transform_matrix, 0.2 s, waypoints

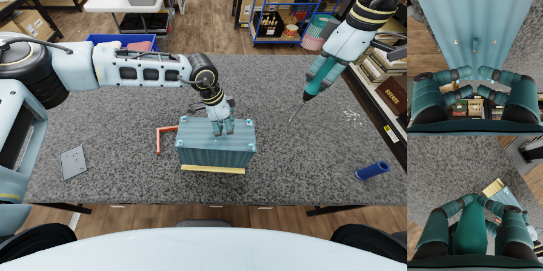R 453 -286 1159, 3 0 -100, -71 71 -2, 6, tips 22 -11 128, 19 11 129, -19 4 126, -19 -8 127. L 437 -82 990, -3 -39 -92, 100 -7 -1, 6, tips 19 11 109, 19 -11 110, -19 -11 109, -19 11 109. Base. Head 0 58. Camera 124 -2 1435, 53 0 -85, 0 -100 0
right matrix: -0.708 -0.706 0.028 0.453 -0.706 0.708 -0.001 -0.286 -0.019 -0.020 -1.000 1.159; gripper: 0.006; thumb: 0.022 -0.011 0.128; index: 0.019 0.011 0.129; middle: -0.019 0.004 0.126; ring: -0.019 -0.008 0.127
left matrix: 0.062 0.997 -0.034 0.437 0.916 -0.071 -0.394 -0.082 -0.396 -0.007 -0.918 0.990; gripper: 0.006; thumb: 0.019 0.011 0.109; index: 0.019 -0.011 0.110; middle: -0.019 -0.011 0.109; ring: -0.019 0.011 0.109
base: 0.000 0.000 0.000
head: 0.001 1.013

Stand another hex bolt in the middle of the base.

right matrix: -0.708 -0.706 0.028 0.453 -0.706 0.708 -0.001 -0.286 -0.019 -0.021 -1.000 1.161; gripper: 0.000; thumb: 0.018 0.008 0.118; index: 0.019 -0.020 0.107; middle: -0.019 -0.020 0.109; ring: -0.019 0.018 0.109
left matrix: 0.067 0.998 -0.019 0.436 0.977 -0.070 -0.202 -0.089 -0.203 -0.005 -0.979 0.990; gripper: 0.008; thumb: 0.019 0.012 0.109; index: 0.019 -0.011 0.109; middle: -0.019 -0.012 0.109; ring: -0.019 0.012 0.109
